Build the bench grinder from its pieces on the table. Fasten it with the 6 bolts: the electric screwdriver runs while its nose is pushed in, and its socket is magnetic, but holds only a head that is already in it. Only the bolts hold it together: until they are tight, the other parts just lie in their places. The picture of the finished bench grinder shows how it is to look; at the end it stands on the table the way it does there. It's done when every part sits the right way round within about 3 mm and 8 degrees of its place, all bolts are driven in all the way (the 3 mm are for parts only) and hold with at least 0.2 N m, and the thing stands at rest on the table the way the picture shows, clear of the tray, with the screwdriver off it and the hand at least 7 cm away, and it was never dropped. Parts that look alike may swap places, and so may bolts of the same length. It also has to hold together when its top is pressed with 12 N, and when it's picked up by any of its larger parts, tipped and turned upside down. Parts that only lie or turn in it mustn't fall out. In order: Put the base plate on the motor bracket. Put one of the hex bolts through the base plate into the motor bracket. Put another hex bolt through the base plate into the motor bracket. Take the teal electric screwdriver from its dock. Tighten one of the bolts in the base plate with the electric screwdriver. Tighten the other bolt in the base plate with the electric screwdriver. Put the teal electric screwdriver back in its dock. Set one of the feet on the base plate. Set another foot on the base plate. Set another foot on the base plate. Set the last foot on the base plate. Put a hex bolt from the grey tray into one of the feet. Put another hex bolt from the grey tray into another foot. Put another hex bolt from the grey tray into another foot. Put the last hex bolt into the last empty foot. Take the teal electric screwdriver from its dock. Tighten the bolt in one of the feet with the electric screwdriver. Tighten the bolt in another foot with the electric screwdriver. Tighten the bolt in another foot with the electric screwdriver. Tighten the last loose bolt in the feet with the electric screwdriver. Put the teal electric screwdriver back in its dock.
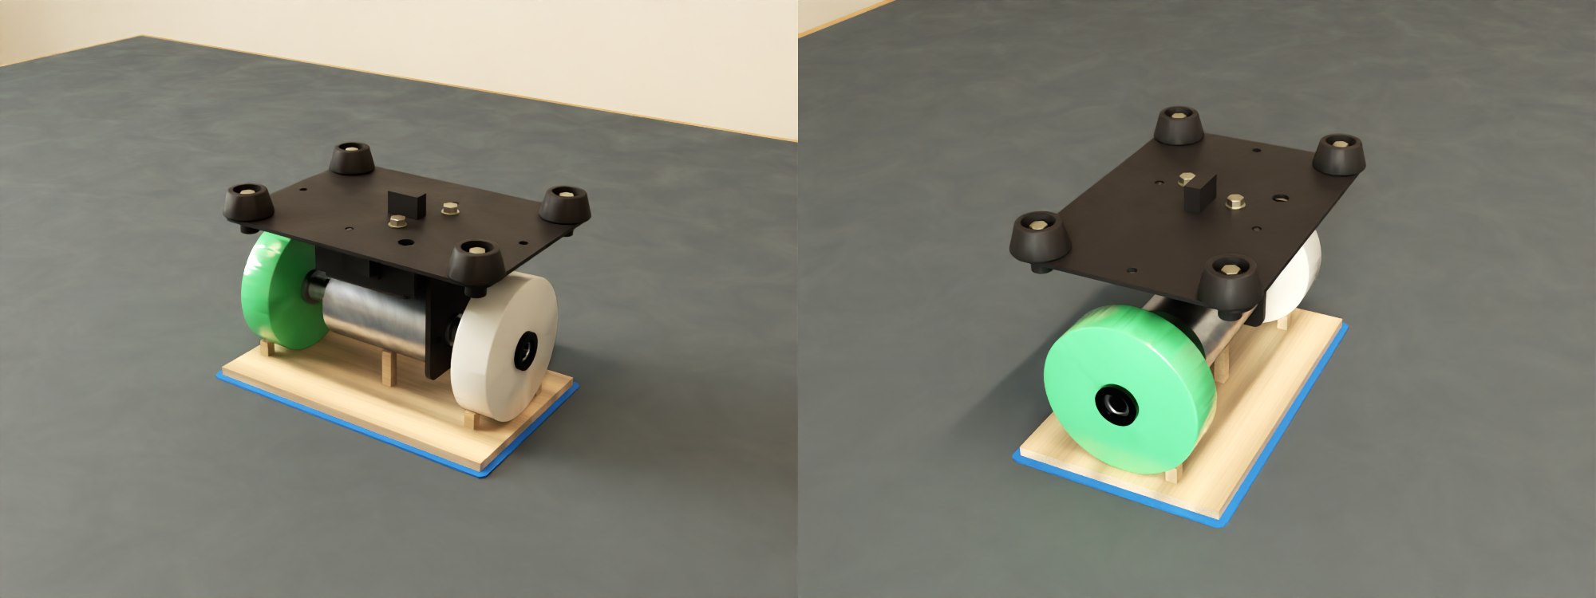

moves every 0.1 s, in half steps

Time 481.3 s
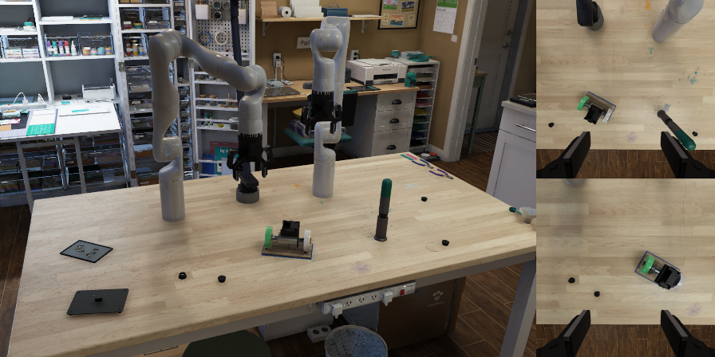C523 R488651603499600499592501539086e418554637 L546629651502600500594498533085e562547727

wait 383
R497500499500502500460 L504498499
R482506489500510500460 L518492496
R461512477500518500460 L537488492
R437520462500530500460 L559496487
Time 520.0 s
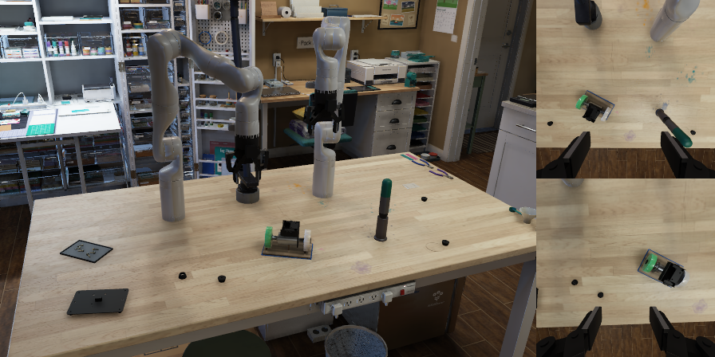C523 R484653601499600499594501533052e417553638 L550628650502600499594498533085e562547727

R423524450500538500478 L572510483
R410528443500544500500 L578524481
R411528445500546500500 L575528484
R409530446500546500500 L573532485500498500500
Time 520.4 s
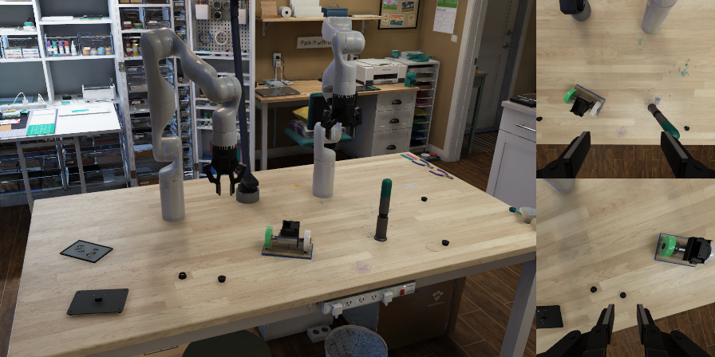C523 R468658589499600499600501503030e411552639 L565631646502600500594498533085e563548725

R406532444500546500500 L573532485500496500500
R404532445500546500500 L575534484
R407530446500546500500 L575532484
R406530444500546500500 L573534485499500498500
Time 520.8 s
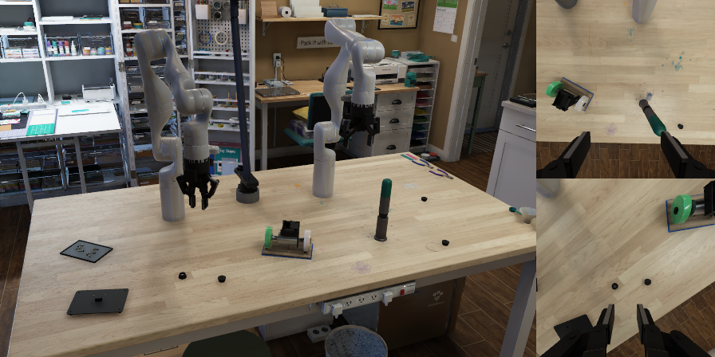C523 R448665577499600500595501470030e407553637 L580638643502600500594498535085e566548719

R405530442498546501500 L567530485499502498500
R405530442498544501500 L553526487
R408530444500544500500 L539518489e523504488
R408528444500546500500 L519508494497502499500
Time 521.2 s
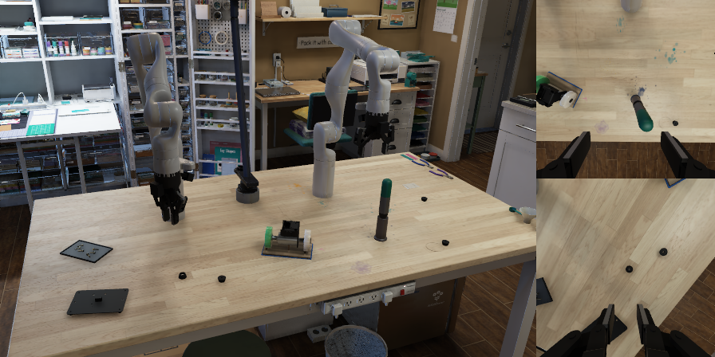C523 R428671564499600500581501441030e402556631 L592644640502600500594498534085e570549714

R407528442498546501500
R409530441498546501500
R411532439500546500500
R409534441500544500500
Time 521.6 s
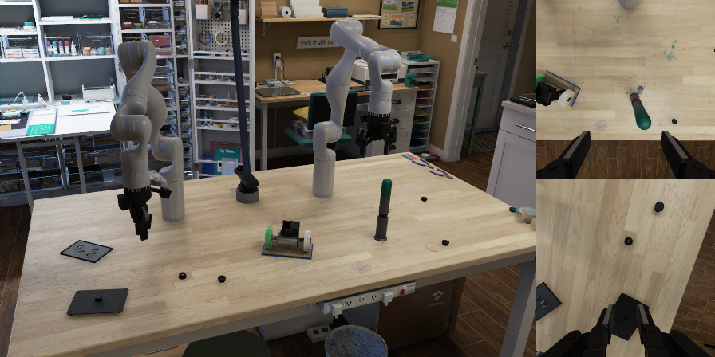C523 R411676553499600500560501420030e397561622 L593644640503600499594498533085e571549715

R409536446498544501500
R418542449498540501500
R428552454500536500500
R437566462500530500500
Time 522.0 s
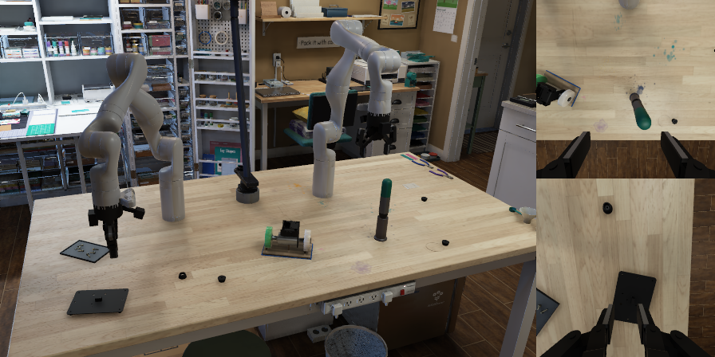C523 R391686540499600501530501405030e392568611 L593644640503600499594498533085e571549715

R448572469498524501500
R463576476498518501500
R473572481498514501500
R486560488498508501500
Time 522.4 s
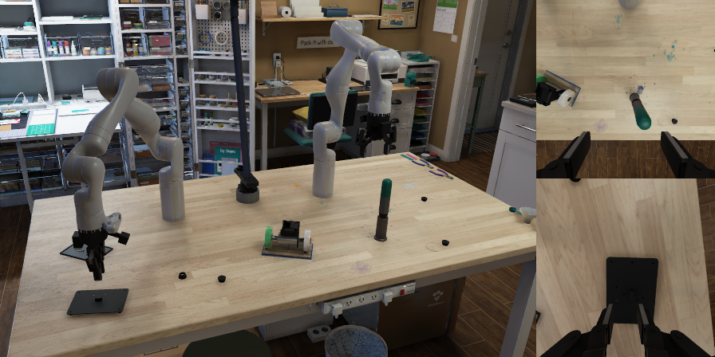C523 R381702534500600501515501401030e387577601 L593644640503600499594498533085e571549715

R493542492498506501500
R497520497
hold
hold
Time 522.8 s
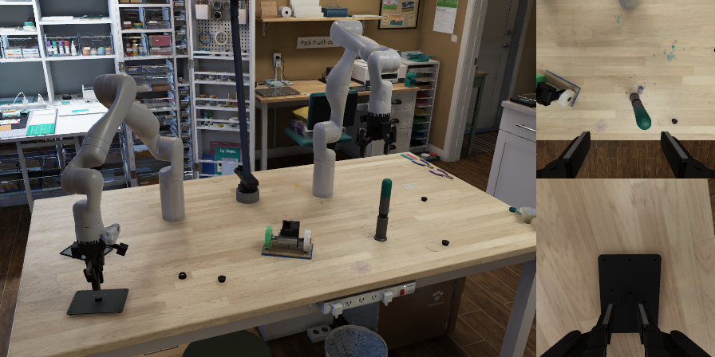C523 R380708533499600501512501401030e386580598 L593644640503600499594498533085e571549715

hold
R500500500
hold
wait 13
R499506498500500500494
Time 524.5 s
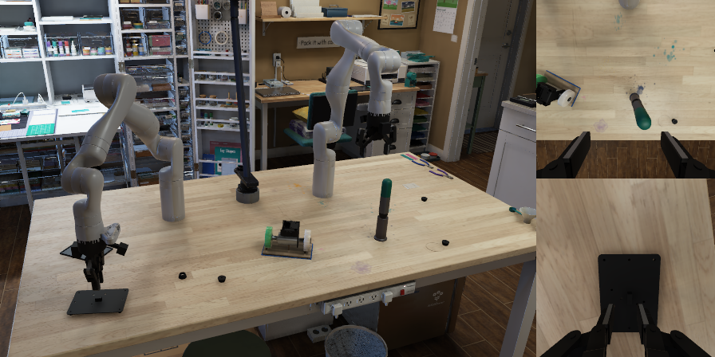C523 R380707533499600500513501401030e387580598 L593644640503600499594498533085e571549715

R500518494
R499532492
R499542492
R498542494
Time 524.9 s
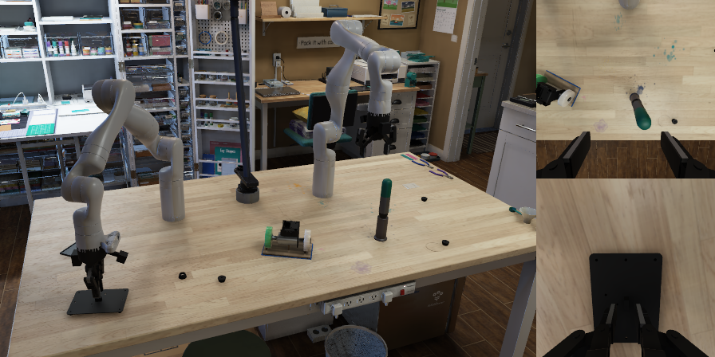C523 R380714532499600501513501401024e386583595 L593644640503600499594498533085e571549715

R499534496
R499522498
hold
R501504502
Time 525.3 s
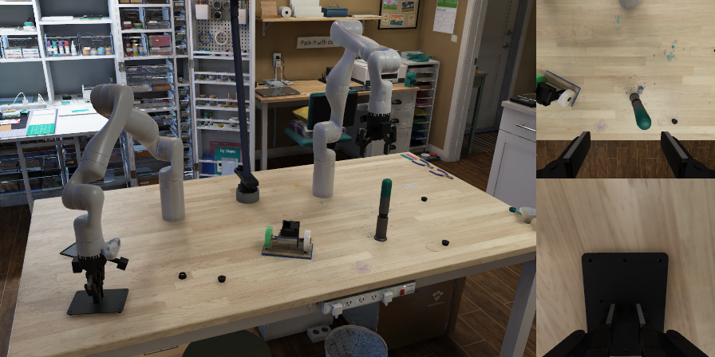C523 R380718532499600501513501401024e385586593 L593644640503600499594498533085e571549715

hold
hold
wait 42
R500490500
R498474501498498501500
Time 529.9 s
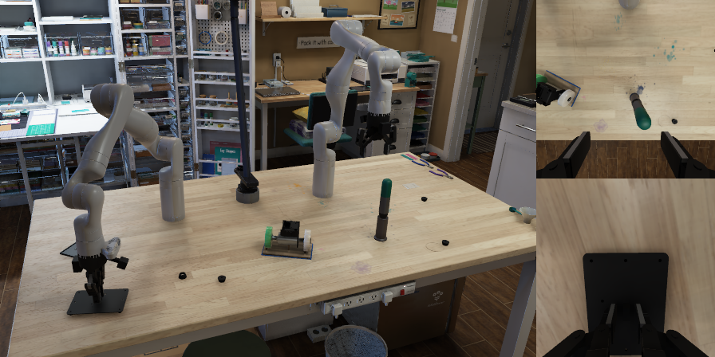C523 R380717532499600500513501401024e385586593 L593644640503600499594498533085e571549715

R497464505491498499504
R496470520482500497500
R495482531474502498500
R498490532472500497500
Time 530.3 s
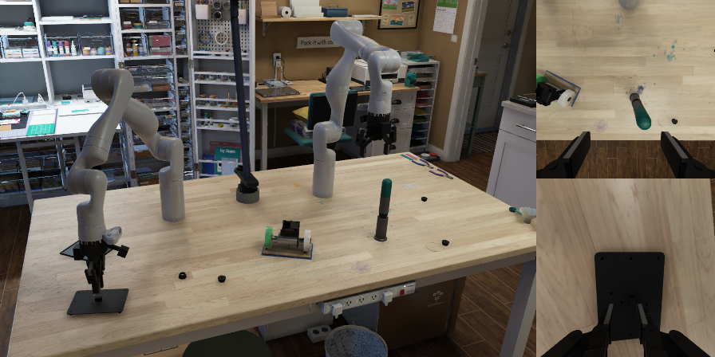C523 R380711536501599487513487402028e384577602 L593644640503600499594498533085e571549715

R498498532472500497500
R494502533474500498500
R498504532473500496500
R497504530473500496500
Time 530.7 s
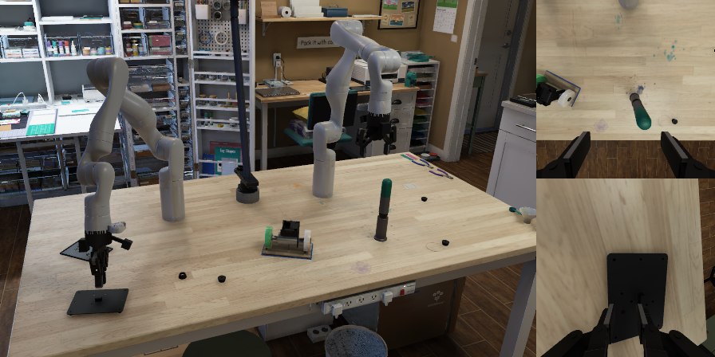C523 R379711542503595468513468406028e378571612 L593644640503600499594498533085e571549715

R495506531474500498500
R498504526476500497500
R499504521482500497500
R500502513489500497500
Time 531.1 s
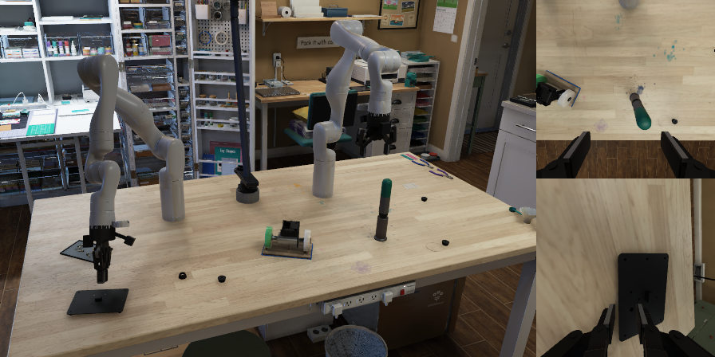C523 R379712547504589454512454412028e368570619 L593644640503600499594498533085e571549715

hold
hold
hold
hold
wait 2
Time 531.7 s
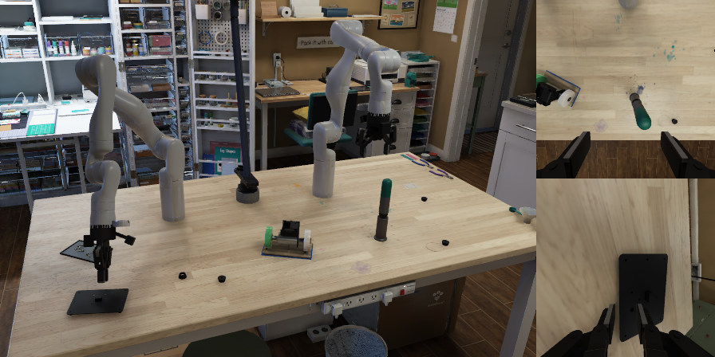C523 R379712547504588453512453412028e366571620 L593644640503600499594498533085e571549715

hold
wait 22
R501498496504500501505
R502496487513500502500
R503492476520500502500
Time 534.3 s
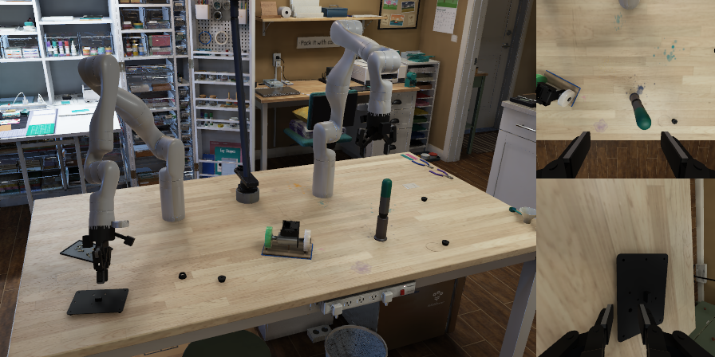C523 R379711546504591459513458410033e369570618 L593644640503600499594498533085e571549715

R503490472524500503497
R503488472526500502500
R503488472527500504500
R501492472527500504500
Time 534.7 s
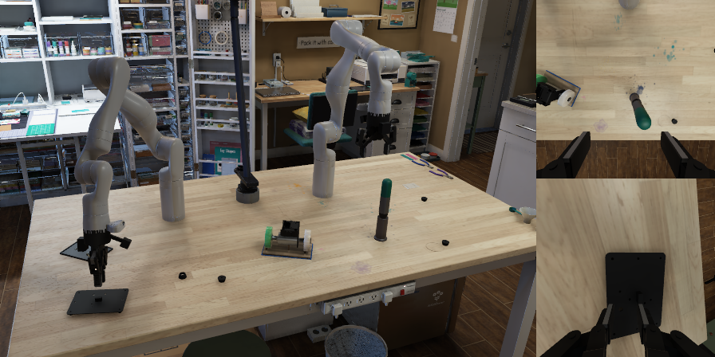C523 R379710540502597475513475404031e379570612 L593644640503600499594498533085e571549715

R503492470527500504500
R503492470528500503500
R503494472528500503500
R502494474524500503500
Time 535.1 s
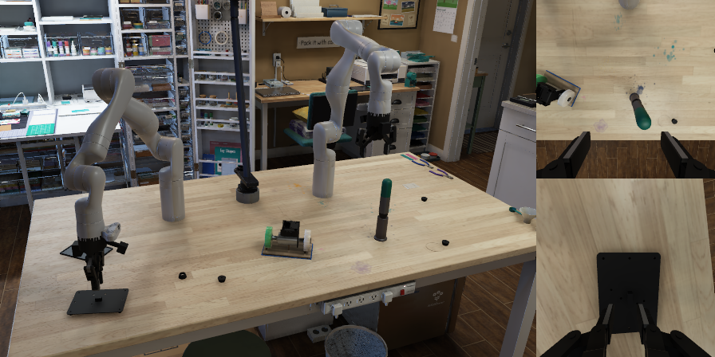C523 R379708534500600494513494401031e384577602 L593644640503600499594498533085e571549715

R500496479518500503500
R501498489511500501500
hold
hold
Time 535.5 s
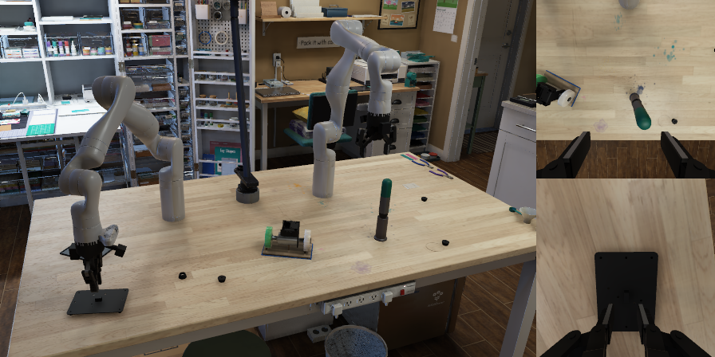C523 R380708532499600501513501401031e386581597 L593644640503600499594498533085e571549715

hold
hold
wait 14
R500504500500500500494
R500516500
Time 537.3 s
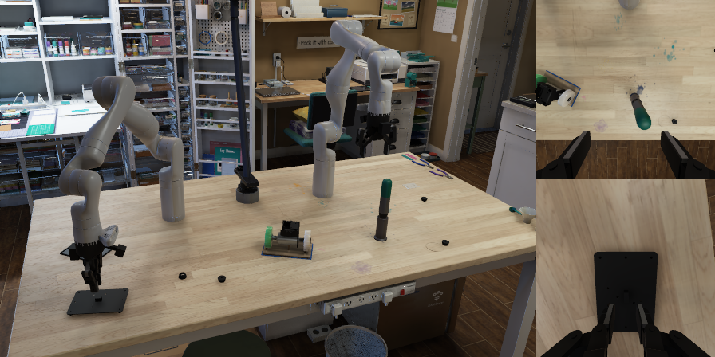C523 R379708532499600500513501401024e386581597 L593644640503600499594498533085e571549715

R502530499
R502540499
R501540497
R500534500
